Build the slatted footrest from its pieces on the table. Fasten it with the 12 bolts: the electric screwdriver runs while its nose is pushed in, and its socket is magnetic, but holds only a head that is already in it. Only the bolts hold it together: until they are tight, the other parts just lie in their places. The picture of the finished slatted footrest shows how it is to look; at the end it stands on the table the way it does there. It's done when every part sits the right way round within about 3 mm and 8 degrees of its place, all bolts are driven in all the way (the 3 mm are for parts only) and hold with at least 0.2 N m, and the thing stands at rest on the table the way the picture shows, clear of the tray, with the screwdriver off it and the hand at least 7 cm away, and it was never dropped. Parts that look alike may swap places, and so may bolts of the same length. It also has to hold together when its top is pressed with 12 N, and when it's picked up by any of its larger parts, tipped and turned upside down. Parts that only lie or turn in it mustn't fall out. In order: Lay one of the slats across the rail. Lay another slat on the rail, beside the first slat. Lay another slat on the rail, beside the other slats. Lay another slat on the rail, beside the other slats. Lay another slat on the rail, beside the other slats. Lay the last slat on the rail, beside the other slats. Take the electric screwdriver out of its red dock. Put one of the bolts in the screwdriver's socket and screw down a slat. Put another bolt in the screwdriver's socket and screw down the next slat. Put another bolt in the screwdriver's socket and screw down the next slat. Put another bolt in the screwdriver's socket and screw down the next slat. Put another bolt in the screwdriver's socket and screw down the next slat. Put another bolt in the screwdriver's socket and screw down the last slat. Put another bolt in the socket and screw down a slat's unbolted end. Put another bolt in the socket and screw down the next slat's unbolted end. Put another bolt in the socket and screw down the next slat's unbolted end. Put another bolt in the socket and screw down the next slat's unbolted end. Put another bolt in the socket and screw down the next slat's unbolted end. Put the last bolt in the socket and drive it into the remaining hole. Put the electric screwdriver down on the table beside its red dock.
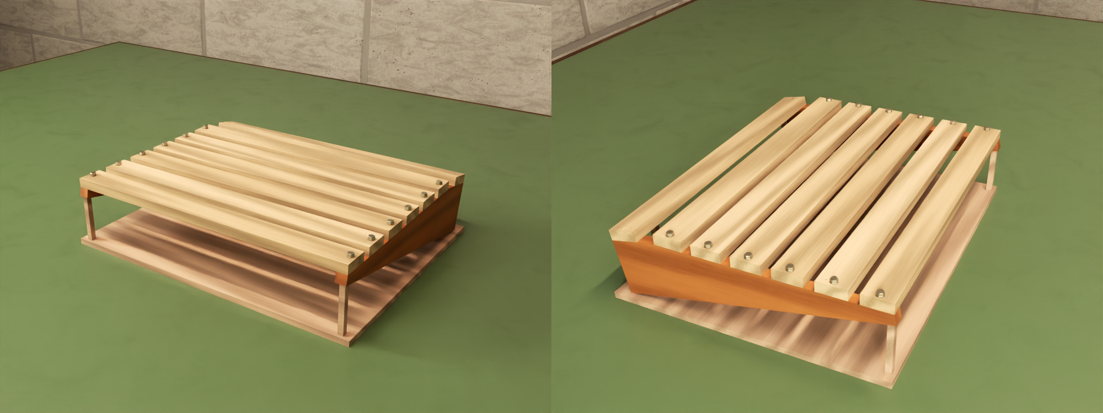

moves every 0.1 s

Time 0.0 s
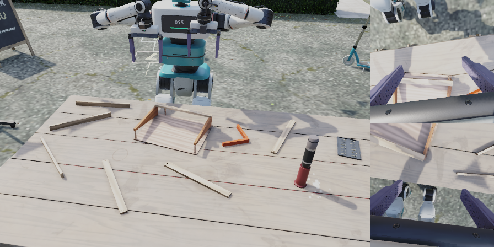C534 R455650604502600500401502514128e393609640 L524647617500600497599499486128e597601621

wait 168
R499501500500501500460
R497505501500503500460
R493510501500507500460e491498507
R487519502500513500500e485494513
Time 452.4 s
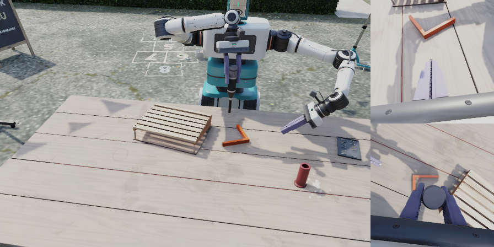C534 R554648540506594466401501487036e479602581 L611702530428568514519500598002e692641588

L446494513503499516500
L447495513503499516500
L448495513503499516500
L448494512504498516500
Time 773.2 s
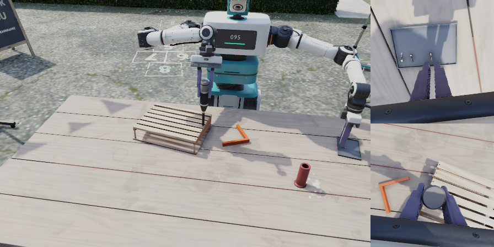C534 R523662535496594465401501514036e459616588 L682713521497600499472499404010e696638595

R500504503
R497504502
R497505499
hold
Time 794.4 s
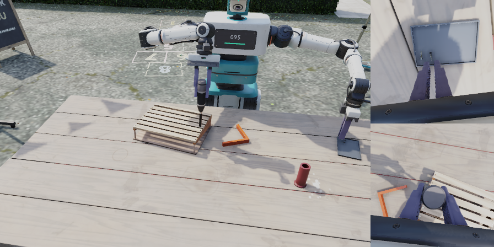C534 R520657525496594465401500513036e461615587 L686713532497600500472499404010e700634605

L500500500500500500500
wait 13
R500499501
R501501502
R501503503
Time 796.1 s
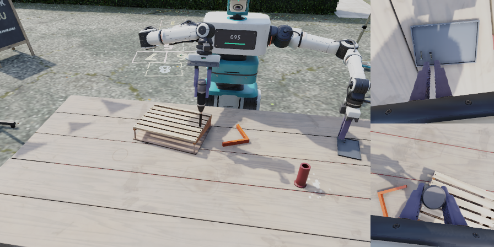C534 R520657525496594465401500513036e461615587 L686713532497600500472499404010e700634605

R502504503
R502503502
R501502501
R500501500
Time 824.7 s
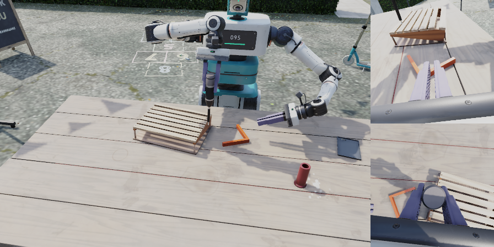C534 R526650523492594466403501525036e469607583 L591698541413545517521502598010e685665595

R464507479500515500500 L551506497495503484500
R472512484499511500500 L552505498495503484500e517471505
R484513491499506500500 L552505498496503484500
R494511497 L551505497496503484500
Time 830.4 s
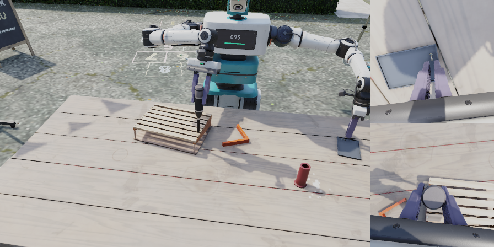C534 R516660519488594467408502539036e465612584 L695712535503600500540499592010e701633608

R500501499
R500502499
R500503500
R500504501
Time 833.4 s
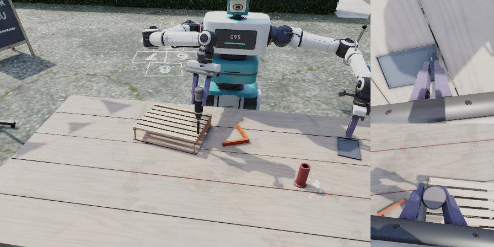C534 R516662518488594468408501539036e465613584 L695712535503600500540499592010e701633608

R501504503
R498505503
R497505500
R497505498
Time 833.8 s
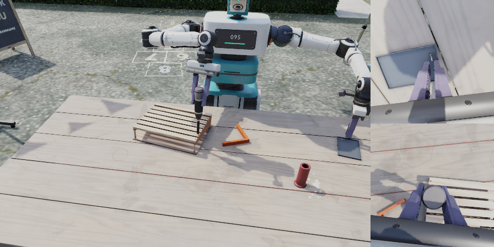C534 R516662519488593466408502539036e464614585 L695712535503600500540499592010e701633608

R500505499
hold
R501504500
hold
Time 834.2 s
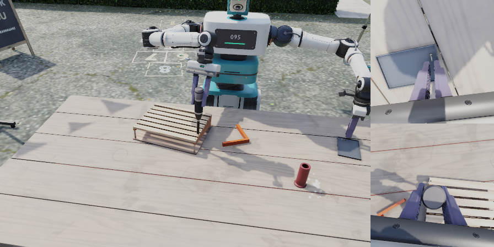C534 R516663518488593467408502539036e464614584 L695712535503600500540499592010e701633608

hold
hold
R500504500
R500505500 L500500500500500500505
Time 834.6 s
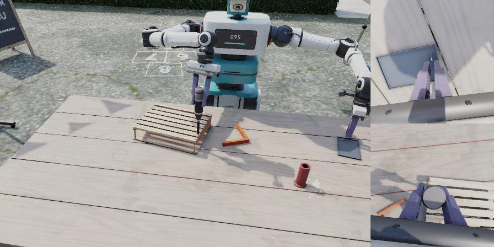C534 R516663518488593467408502539036e464614584 L695712535503600500540499592010e701633608

L498501501
L494503502
L490507504500499500500
R500505500 L486510506500498500497
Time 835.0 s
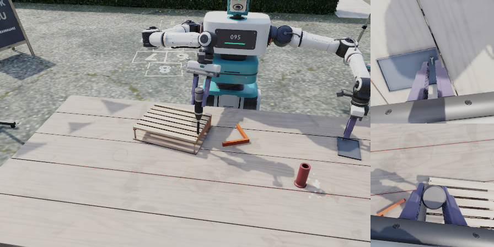C534 R516663518488593467408502539036e464614584 L693713535503600500539499592015e702633609

L488511505
L494510502
L498507500
L499504499
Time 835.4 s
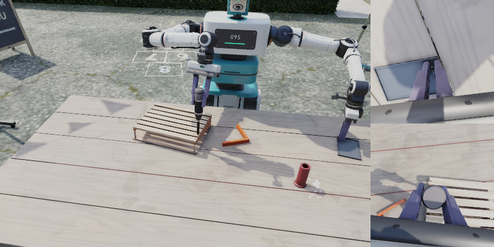C534 R516663518488593467408502539036e464614584 L689718537503600500538499593012e702633609

R500505500 L499501497
L498500495
L498500495
L499501497
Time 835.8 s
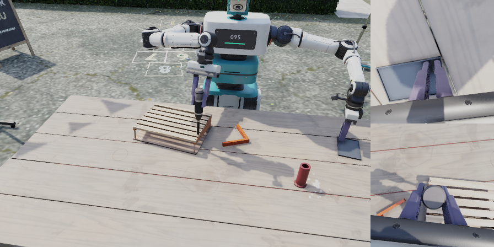C534 R516663518488593467408502539036e464614584 L688718536503600500538499593012e701635608

L500502499
R500505500 L500503500
L500504500
hold
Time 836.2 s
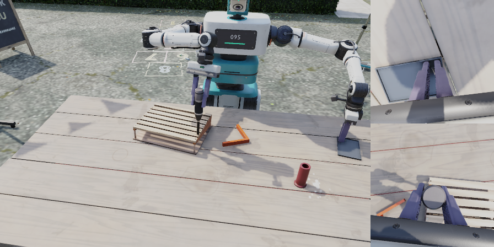C534 R516663518488593467408502539036e464614584 L688719535503600500538499593012e701636608

hold
R500505500 L500500500500500500489
hold
hold
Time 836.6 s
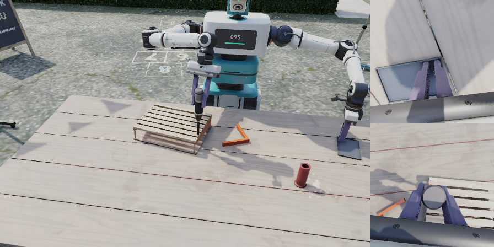C534 R516664518488593467408502539036e464614584 L688719536503600500538499593012e701636608

R500505500
hold
hold
hold
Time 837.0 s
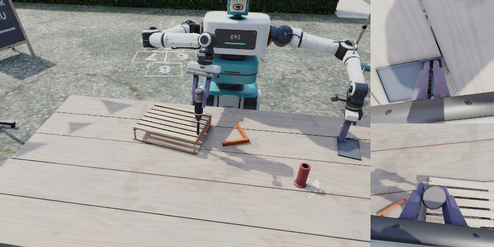C534 R516664518488593467408502539036e464614584 L688719536503600500538499593006e701636608

R500505500
L500500499500500500515
R500505500 L500500499500500500505
hold
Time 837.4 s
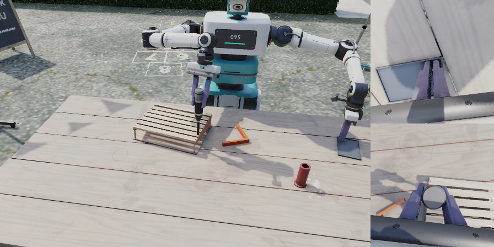C534 R516664518488593467408502539036e464614584 L689719535503600500538499593006e701636608

R500505500 L500500500
hold
hold
hold
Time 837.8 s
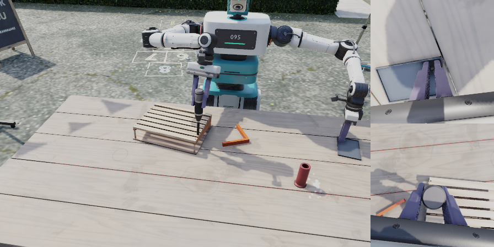C534 R516664518488593467408502539036e464614584 L689719535503600500538499593011e701635608

R500505500
hold
hold
hold
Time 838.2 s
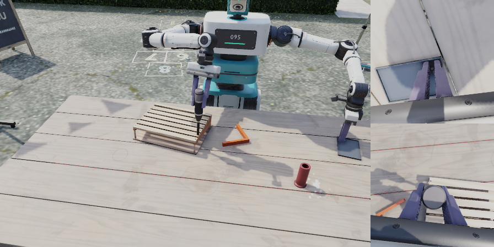C534 R516664518488593467408501538036e464614584 L689719535503600500538499593011e701635608

hold
hold
L500499499
L501495499
L504493498
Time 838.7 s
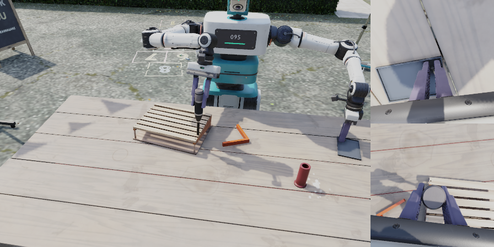C534 R516664518488593467408502539036e464614584 L689718535503600500538499593011e701635608

L509495496
L511499495
L508503496
L504506498
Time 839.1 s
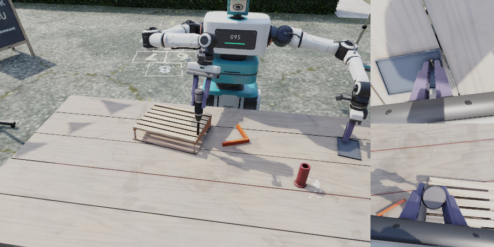C534 R516664518488593467408502539036e464614584 L693718534502600500538499593011e701636607

R500505500 L501507499
L500506500
hold
hold
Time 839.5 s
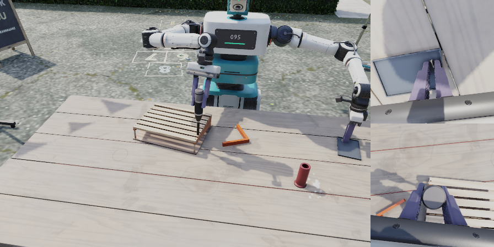C534 R516664518488593467408502539036e464614584 L693719534503600500538499593011e700637607

R500506500 L500501499500500500489
hold
hold
hold
hold
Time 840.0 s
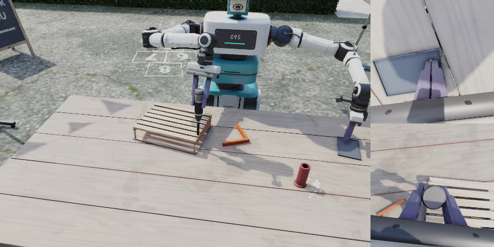C534 R516664518488593467408502539036e464614584 L693719534502600500538499593001e700637607

hold
hold
hold
hold
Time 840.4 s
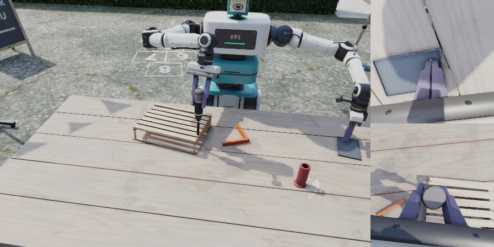C534 R516664518488593467408502539036e464614584 L693719534503600500538499593001e700637607

hold
hold
L500500500
L500495500
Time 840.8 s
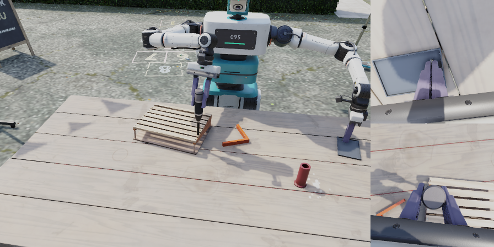C534 R516664518488593467408502539036e464614584 L693719534503600500538499593002e700637607

L499487500
L494477500501500501500
L485474501502499504500
L470479502503498509500
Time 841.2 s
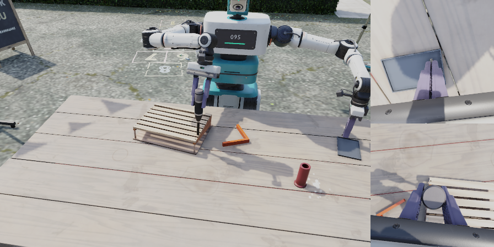C534 R516664518488593467408502539036e464614584 L690711534500600501537499593002e701634607

L455487504504498513500
L448493504504498515500
L446496504504498515500
L446497505505498516500
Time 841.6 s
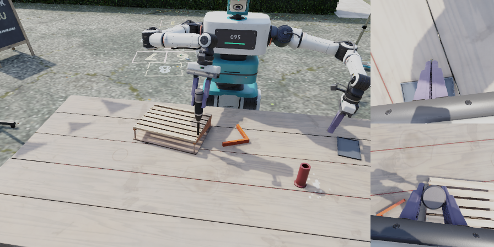C534 R516664518488593467408502539036e464614584 L669707536480598506534502594002e700637605

L446497505505498516500
L445497504505498516500
L445497503504498516500
L446497503504498516500
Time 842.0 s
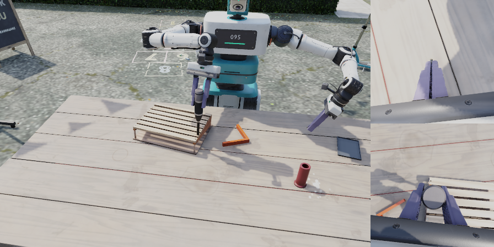C534 R516664518488593467408502539036e464614584 L645705537457590511531503595002e698642602

L446496504505497516500
L446496504505497516500
L447496504504498515500
L447495503504498515500
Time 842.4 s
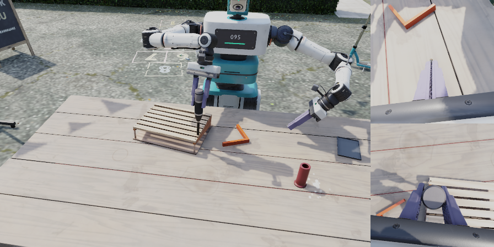C534 R516664518488593467408502539036e464614584 L625704539439578515527503596002e694650599

L447494503504498516500
L447495503504497516500
L447495503504497515500
L448495503504498515500
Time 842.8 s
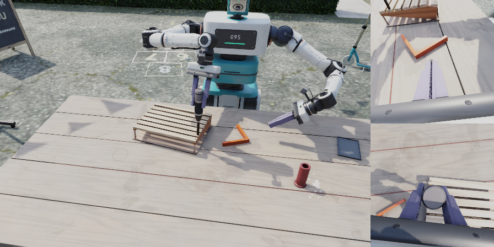C534 R516664518488593467408502539036e464614584 L599701541421559517523503597002e688659596

L448495503504498516500e482523495
L448495503505497516500
R500505500 L449494503505497515500
L449494503504497515500
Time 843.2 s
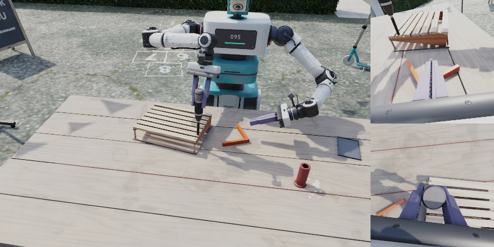C534 R516664518488593467408502539036e464614584 L576699542409538518519501598002e679670594

L451494503504497515500
L456494502504498513500
L463496502503498511500
L474498501502498508500
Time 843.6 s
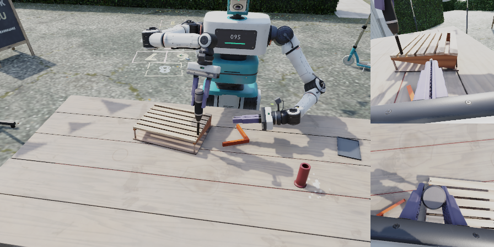C534 R516664518488593467408502539036e464614584 L557696543403518516516499599002e667681593

L486499500501499504500
L495499500
L498500500500500500500
hold
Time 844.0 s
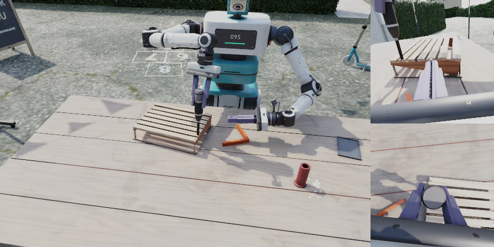C534 R516664518488593467408502539036e464614584 L553696543402514516516499599002e664683593

hold
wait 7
R500504500500498500500
R499500501500495499500
R498497501499494498500
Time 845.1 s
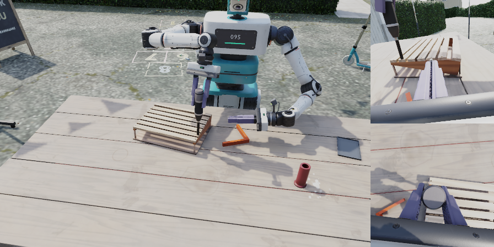C534 R516664518488593466407502537036e463614585 L553696543402514516516499599002e664683593

R499497501499496499500
R500496500
R501494500
R500491500
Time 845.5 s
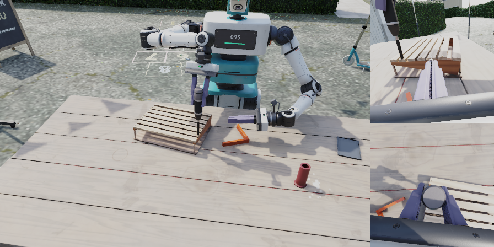C534 R516663519491593465405503532036e462614586 L553696543402514516515499599002e664683593

R500492499
R500497499
hold
hold
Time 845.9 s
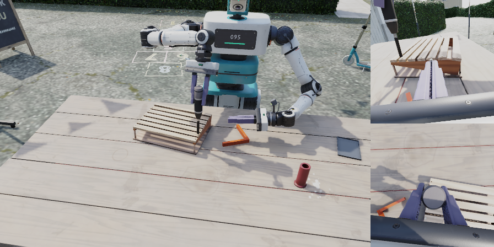C534 R516661518491593465405503532036e462613586 L553696543402514516516499599002e664683593

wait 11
R500498500
R500494500
R502489502500499500500
R510484506500496500500
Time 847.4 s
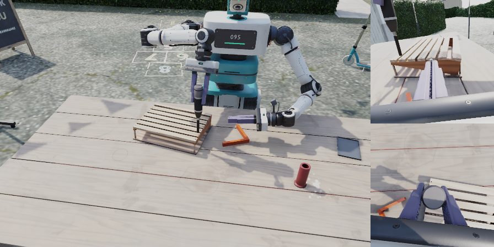C534 R516659518491593465405503532036e463613586 L553696543402514516516499599002e664683593

R520482511500493500500
R531484517500490501500
R538488522501487501500
R541488523500486500500
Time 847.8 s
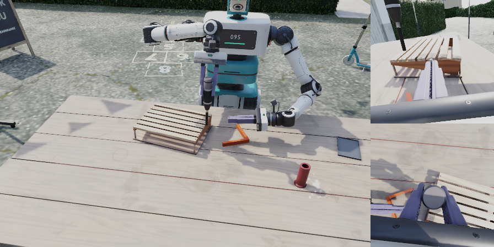C534 R528653525495593464402502518036e467609584 L553696543402514516516499599002e664683593

R542488523500486500500
R542489523501486501500
R540490522501486501500
R534494520500488500500
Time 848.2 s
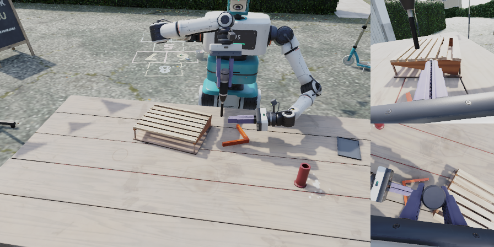C534 R546649535502594465400501496036e475605580 L553696543402514516516499599002e664683593

R527500517500491500500
R516505510501494500500
R506508504
R500506501
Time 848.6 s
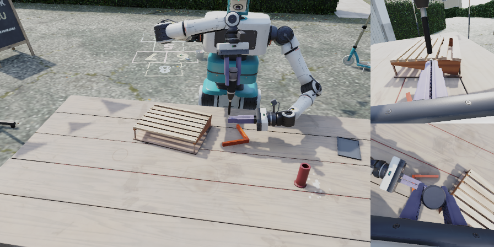C534 R554650540505594466401500487036e479606578 L553696543402514516516499599002e664683593

hold
hold
hold
hold
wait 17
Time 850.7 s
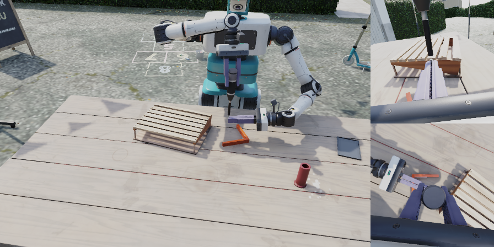C534 R554651540505594466401501487036e479606578 L553696543402514516516499599002e664683593

R501501500
R501504500
R501505500
R500504500
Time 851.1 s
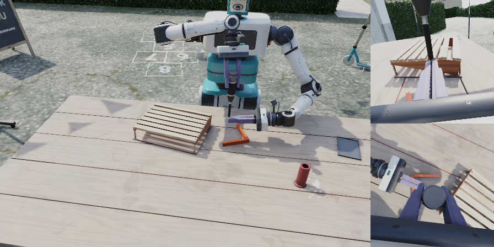C534 R554653540505594466401501487036e479607578 L553696543402514516516499599002e664683593

R499502501
R499501501
R500501501
R502502501500500500500
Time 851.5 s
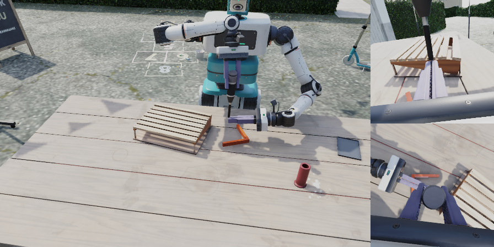C534 R554654540505594466401501487036e479607578 L553696543402514516516499599002e664683593

R501502501 L500498500
R500502501
R499503501
R499505500 L500497500
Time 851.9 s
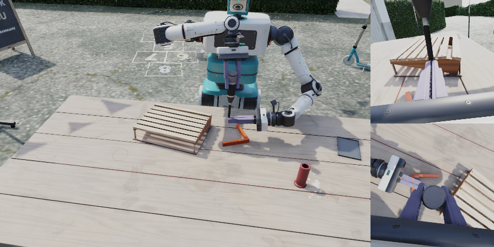C534 R554654540505594465401501487036e479607578 L553696543402515516515499599002e664683593

R500506500
R501505499
R501504499
R499502499
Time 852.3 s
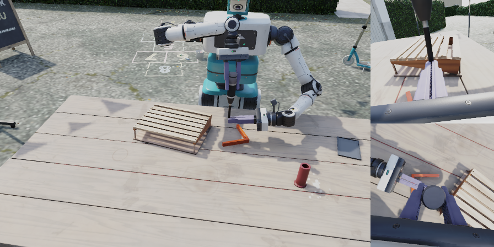C534 R554655540505594466401501487036e479608578 L554696543402515515515499599002e665683593

R499502499
R501502498
hold
R501501500
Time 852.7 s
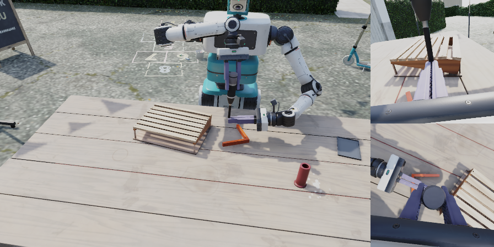C534 R555655540505594466401501487036e479608578 L554696543402515515515499599002e665683593

R499499500
R499497500
R500498500
hold
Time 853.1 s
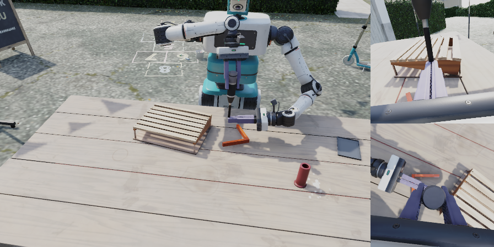C534 R555654540505594466401501487036e479607578 L553696543402514516516499599001e664683593

hold
hold
hold
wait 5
L500500500500500501514
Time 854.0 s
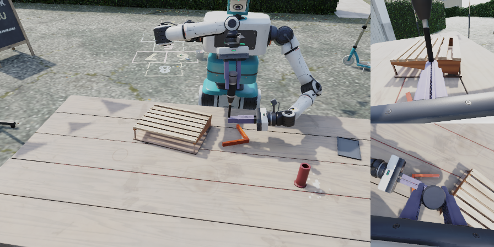C534 R555654540505594466401501487036e479608578 L553696543402514515515499599001e664683593

L500500500500500501509
hold
hold
hold
